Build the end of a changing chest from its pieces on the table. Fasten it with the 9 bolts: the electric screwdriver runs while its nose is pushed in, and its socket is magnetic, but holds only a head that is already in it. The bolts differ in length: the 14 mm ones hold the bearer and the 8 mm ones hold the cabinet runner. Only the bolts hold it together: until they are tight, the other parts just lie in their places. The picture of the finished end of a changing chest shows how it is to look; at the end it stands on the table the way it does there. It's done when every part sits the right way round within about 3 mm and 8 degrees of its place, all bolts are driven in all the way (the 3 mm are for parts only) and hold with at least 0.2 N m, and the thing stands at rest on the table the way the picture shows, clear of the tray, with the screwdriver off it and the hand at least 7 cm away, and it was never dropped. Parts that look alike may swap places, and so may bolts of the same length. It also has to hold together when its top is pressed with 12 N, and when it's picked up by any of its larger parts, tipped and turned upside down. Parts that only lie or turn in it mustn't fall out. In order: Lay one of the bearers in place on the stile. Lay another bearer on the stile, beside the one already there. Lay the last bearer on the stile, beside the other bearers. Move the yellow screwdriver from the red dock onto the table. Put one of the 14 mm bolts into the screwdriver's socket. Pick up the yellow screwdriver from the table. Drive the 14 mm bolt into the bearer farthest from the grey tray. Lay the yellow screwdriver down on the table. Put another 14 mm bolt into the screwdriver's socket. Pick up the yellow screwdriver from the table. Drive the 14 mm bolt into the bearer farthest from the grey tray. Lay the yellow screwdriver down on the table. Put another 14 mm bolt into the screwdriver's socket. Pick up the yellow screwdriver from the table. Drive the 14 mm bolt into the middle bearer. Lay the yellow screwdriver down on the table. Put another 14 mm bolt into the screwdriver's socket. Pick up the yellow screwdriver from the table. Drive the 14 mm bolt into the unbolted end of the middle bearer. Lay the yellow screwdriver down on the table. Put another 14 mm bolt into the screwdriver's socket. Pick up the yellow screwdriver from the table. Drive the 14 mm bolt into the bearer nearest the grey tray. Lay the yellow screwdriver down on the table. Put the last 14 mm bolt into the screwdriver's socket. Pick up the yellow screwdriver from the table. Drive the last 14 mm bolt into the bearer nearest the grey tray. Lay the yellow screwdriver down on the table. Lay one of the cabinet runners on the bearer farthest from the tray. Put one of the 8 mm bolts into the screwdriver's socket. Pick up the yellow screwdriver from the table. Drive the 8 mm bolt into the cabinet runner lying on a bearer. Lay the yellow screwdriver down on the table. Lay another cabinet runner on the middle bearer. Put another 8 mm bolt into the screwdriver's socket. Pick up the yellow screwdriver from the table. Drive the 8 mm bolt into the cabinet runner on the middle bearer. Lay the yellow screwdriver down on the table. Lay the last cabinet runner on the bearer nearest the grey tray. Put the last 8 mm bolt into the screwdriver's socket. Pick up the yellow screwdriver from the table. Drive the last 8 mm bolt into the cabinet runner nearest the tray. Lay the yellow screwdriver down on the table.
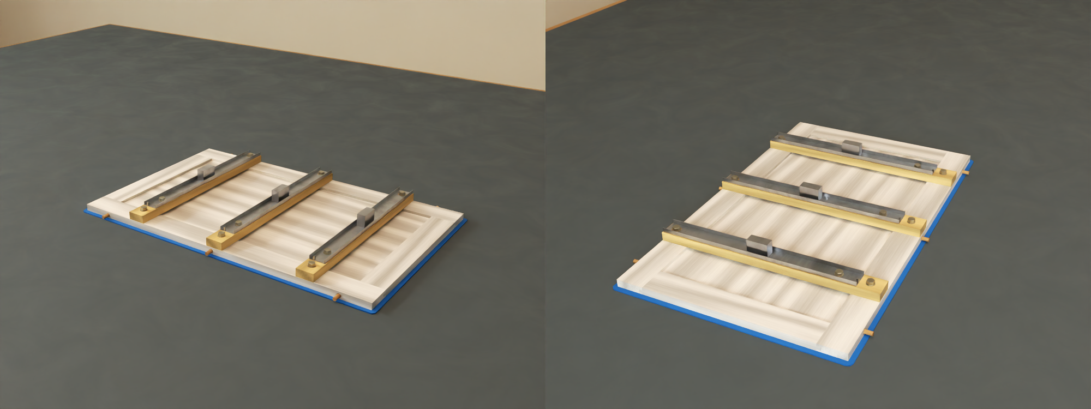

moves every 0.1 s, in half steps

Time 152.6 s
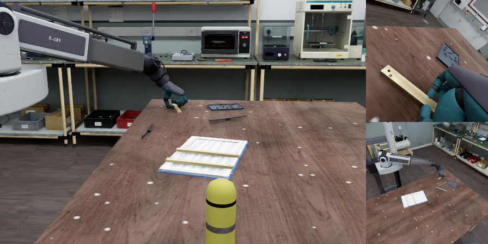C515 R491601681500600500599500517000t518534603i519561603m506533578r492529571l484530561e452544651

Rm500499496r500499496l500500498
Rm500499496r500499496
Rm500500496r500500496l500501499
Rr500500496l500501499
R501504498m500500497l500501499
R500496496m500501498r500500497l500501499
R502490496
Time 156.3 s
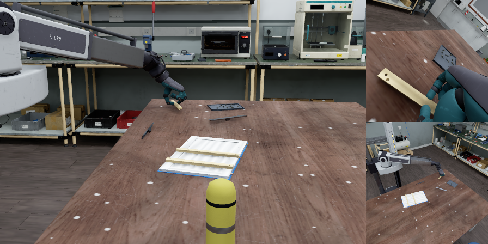C515 R490596681500600500599500517000t517535605i519560604m507533570r492528564l483531556e452540651

R503498499
R503492499
R501484498
R501468498
R502456496
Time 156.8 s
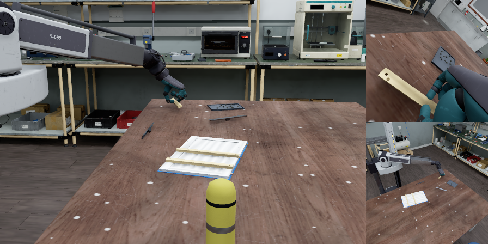C515 R490593681500600500599500517000t518535605i519560604m507533570r492528564l483531556e452537651

R503454490500498500500
R503462481499496502500
R505476469501492503500
R507488456500488504500
R506498449500486504500
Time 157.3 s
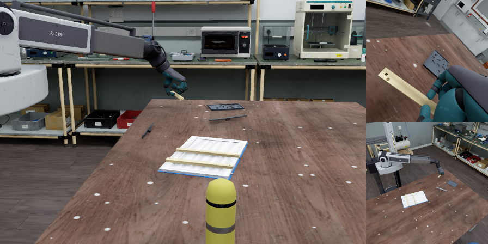C515 R491585675498600499597502523000t518535605i519560604m507533570r492528564l483531556e453530643

R507500447500486504500
R507500447497486505500i501495498
R506498449497486505500
R508498448499486506500
R507500447499486506500
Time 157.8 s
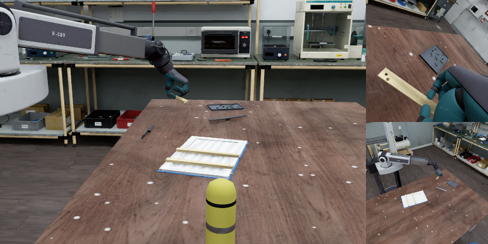C515 R492585661494600498593507535000t518535605i519560604m507533570r492528564l483531556e456529628

R508500446498486504500
R507500447498486504500
R507498447497486505500
R508498446497484505500
R509500444497484505500
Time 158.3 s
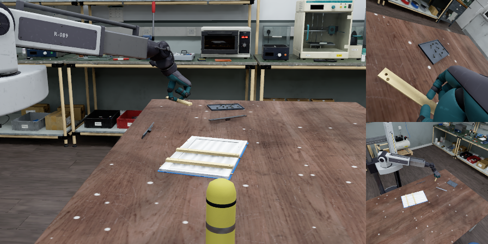C515 R493585648491599495588511546000t518535605i519560604m507533570r492528564l483531556e460528614

R508500446497484505500
R509500444497484505500
R509498444497484505500
R507498443497484505500
R508500441497484505500
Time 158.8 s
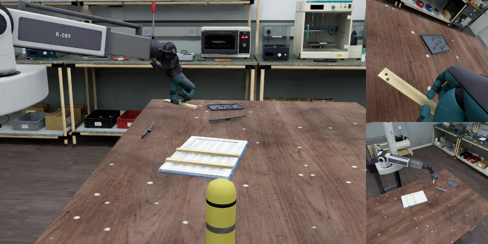C515 R495585634488599491580515559000t518535605i519560604m507533570r492528564l483531556e464527600

R508500441497484505500
R508498441495484504500
R507498438495484504500
R506498440495484504500
R507500438495484504500
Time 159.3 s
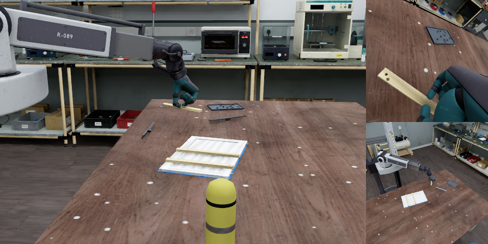C515 R496585616485598485568521570000t518535605i519560604m507533570r492528564l483531556e468526586

R508500437495482504500
R506500436495482504500
R506498436495482506500
R509500435495482506500
R509500435495482504500
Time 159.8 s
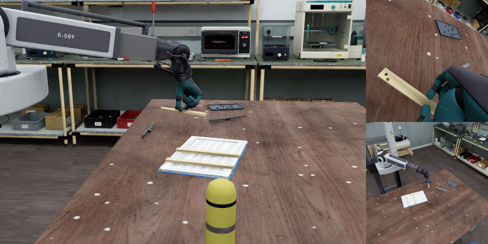C515 R498585601484597479556526579000t518535605i519560604m507533570r492528564l483531556e473525572

R507500434494482504500
R508500432494482504500
R509500430494480504500
R509500430494480504500
R507506438494482504500
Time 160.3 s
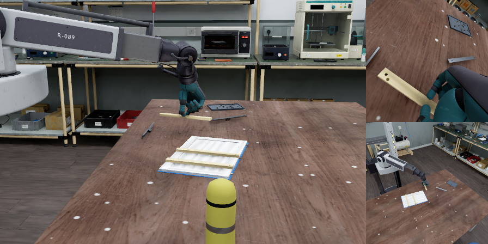C515 R500585581486595471539532587000t518535605i519560604m507533570r492528564l483531556e477524559

R506514449495486502500
R504526466496492503500
R502538483497496501500
R503536495
R501524498
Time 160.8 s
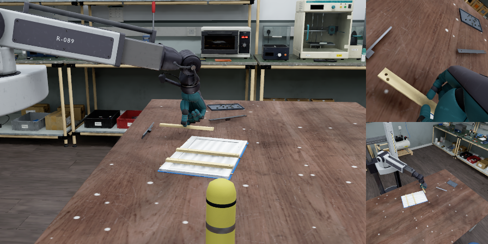C515 R501592573487594468532535588000t518535605i519560604m507533570r492528564l483531556e479530554

R501514498
hold
hold
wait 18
R501500498
R501502498
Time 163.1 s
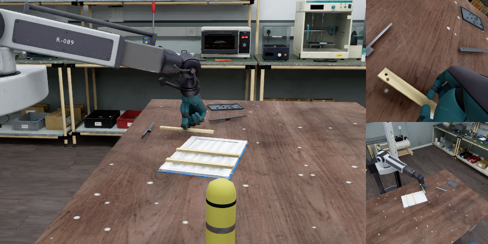C515 R501594573488594468532535588000t518535605i519560604m507533570r492528564l483531556e479532554

R501506498
R499510497501500503500
R499510497
R501512498t500508494
R501510498
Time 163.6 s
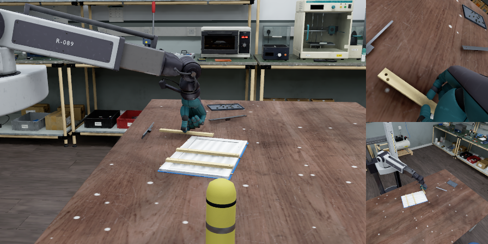C515 R500597573486594468532535588000t517535604i519560604m507533570r492528564l483531556e480534554

R501506498500502500500
R501504498i501495498
hold
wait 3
Rt501507495
Rt500504497i500498499
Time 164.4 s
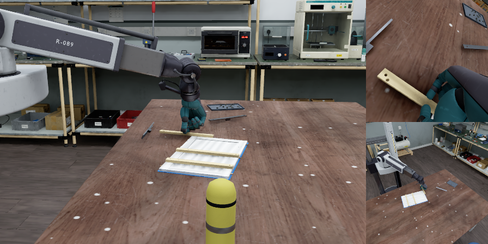C515 R500598573486594468532535588000t517535604i519560604m507533570r492528564l483531556e480535554

Rt500499500i500501500r500500501
Rr500501500
Rt500499500r500500499
Rt500499500i500501500r500500499
Rt500498500i500502500
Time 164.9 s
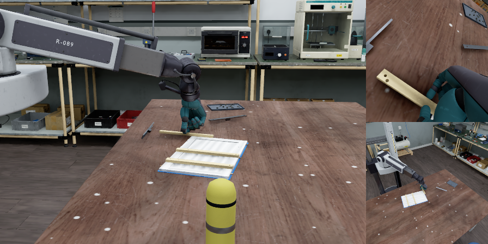C515 R500598573486594468532535588000t517533605i519562605m507533570r492529564l483531557e480535554

Rt500495500i499505501m500500502r500500501l500500501
Rt500492500i499508501m500501508r499501507l500500506
Rm499501511r499501506l500499508
Ri499504500m499502511l500500506
Rm499503508r500501507l500500506
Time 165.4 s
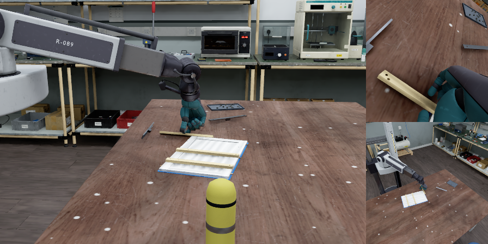C515 R500598573486594468532535588012t517525605i518570606m506534582r492530571l483531563e480535554

Rm500502506r500502506
Rm500501503r500501504l500500504
Rm500501502r500501503l499502505
Rm500501501
Rl500501502
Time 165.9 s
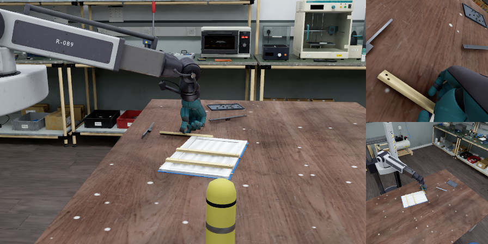C515 R500598573486594468532535588013t517525605i517570605m506536586r492531578l482532570e480535554

Rl500501501
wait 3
R503500499504498500500
R505500498508496497500
R512500495512496495500
R520500492513494493500
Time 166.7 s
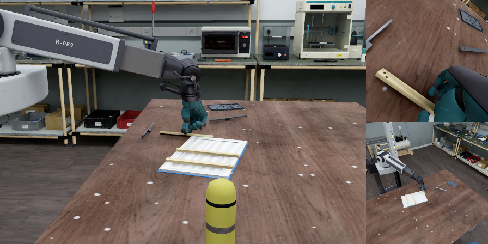C515 R502598573489596473531529591013t517525605i517570605m506536586r492531578l482533570e480535552

R530502490512496495500
R538502488506498496500
R538502483
R528500481
R515500483
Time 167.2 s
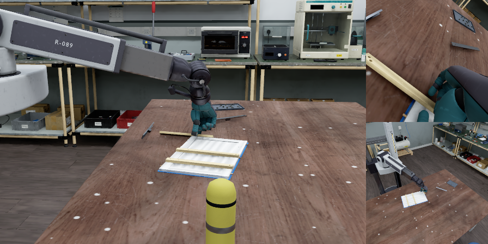C515 R510598570492597477530524592013t517525605i517570605m506536586r492531578l482533570e486536547

R505500489
R501500494
hold
R501500498
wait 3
R502500496
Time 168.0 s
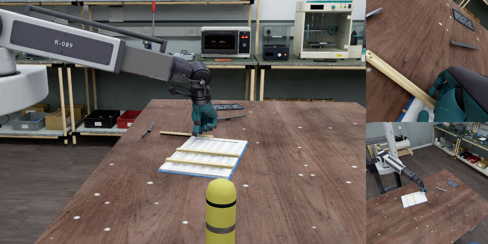C515 R510598569492597477530524592013t517525605i517570605m506536586r492531578l482533570e487536546

R501500494
R499500493
R497500492
R499500493
R499500493
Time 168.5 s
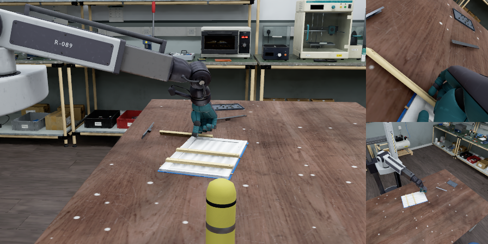C515 R510598567492597477530524592013t517525605i517571605m506536586r492531578l482533570e486536545

hold
hold
hold
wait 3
R503500499503500499500
R504500502
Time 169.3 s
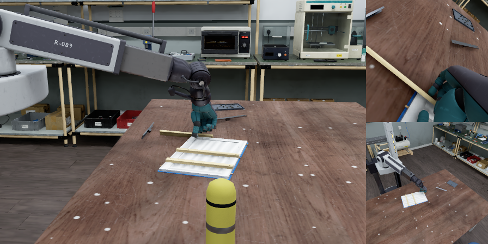C515 R510599567493597478530523592013t517525605i517571605m506536586r492531578l482533570e486537544

R503500508505500498500
R506500514508500497500
R507500517511500497500
R508500520511500497500
R508500520508500497500
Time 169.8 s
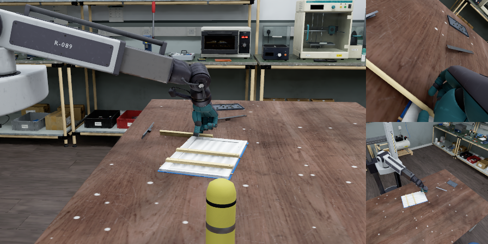C515 R512599572495599485530516594013t517525605i517571605m506536586r492531578l482533570e486538545

R507500522505500498500
R506498519
R506492514503500499500
R504486509
R503484504
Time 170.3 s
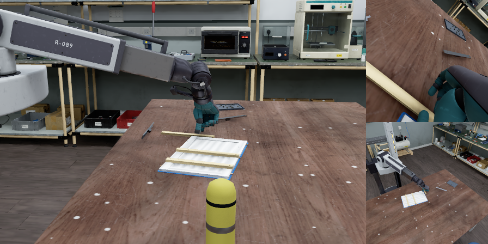C515 R513597577496599487530514594013t517525605i517571605m506536586r492531578l482533570e487537548

R502484501
R503488499
R503494499
R501498498
hold
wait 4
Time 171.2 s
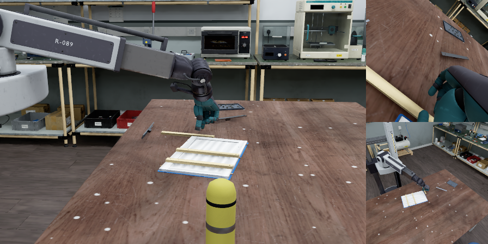C515 R513595577496599487531514594013t517525605i517571605m506536586r492531578l482533570e487535548

R501496498
R501488498
R501478498
R501466498
R506458496499500502500t500501499
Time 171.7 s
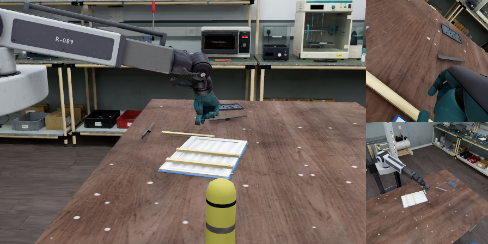C515 R513590577496599487530514594013t517525605i517571605m506536586r492531578l482533570e487531548

R513462491499500506500t500504499i500496499m500499499r500500498l501499499
R524474483498500513500t500506498i501494498m500498496r500499496l501499496
R536488478497500519500t500507498i501493497l502499496
R538504479496498521500t500499500i500501500m500501502r500500501l500500502
R531518484499498515500t500497501m500501503l500501502
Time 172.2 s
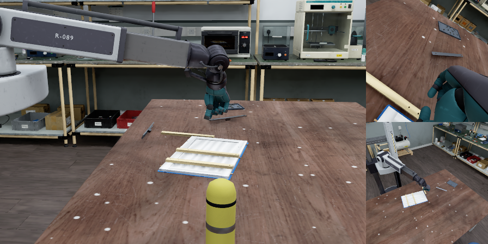C515 R519585573484598485528519594004t517531603i518565603m506535583r492531576l483532567e499527546

R517524489500500509500
R508522493m500501501l500501502
R502516496i500500501
hold
hold
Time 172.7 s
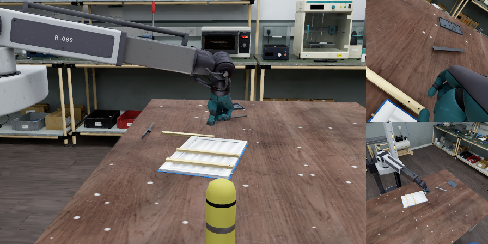C515 R521590572480597485527520594010t517527604i518568606m506536586r492531578l482532570e504531545

hold
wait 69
R501496498
R501488498
R493486501501500498500
R482490504503500495500
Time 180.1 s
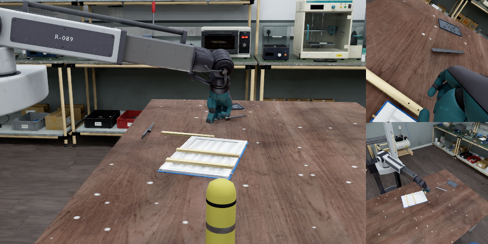C515 R521588572481597485527520594010t517527604i518568606m506536586r492531578l482532570e503529545

R465502507507500490500
R450518510512502486500
R442528513513502484500
R439532514514502482500
R446532513513502484500
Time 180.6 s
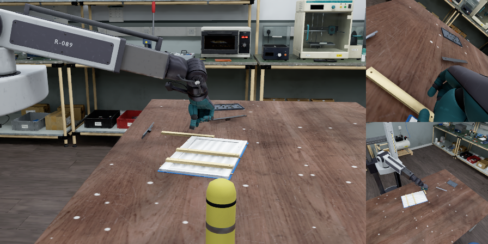C515 R507594576495600495531506595010t517527604i518568606m506536586r492531578l482532570e484534543

R457532509510500489500
R472528506506500492500
R488522501
R496516498
R501512498
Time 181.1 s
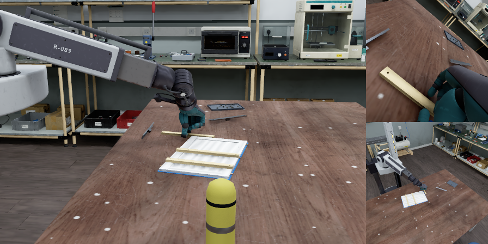C515 R502600577500600499531501595010t517527604i518568606m506536586r492531578l482532570e474541543

hold
hold
hold
hold
Ri499501500
hold
hold
hold
hold
hold
hold
Ri499501501
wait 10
Ri499502501
hold
hold
hold
hold
hold
hold
R504504497
hold
R501506498
Rt500502500i500499501
Rt500505500i500496500
hold
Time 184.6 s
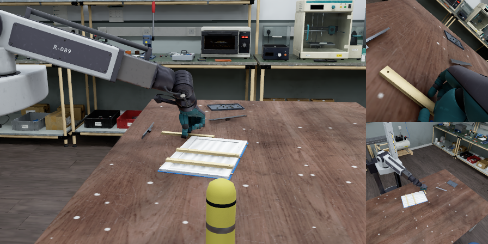C515 R502600578500600500531500595008t517529604i518568605m506536586r492531578l482532570e475542543

Ri500496500
Rt500502500i500496500
Ri500496500
Rt500502500i500496500
Rt500502500i500496500
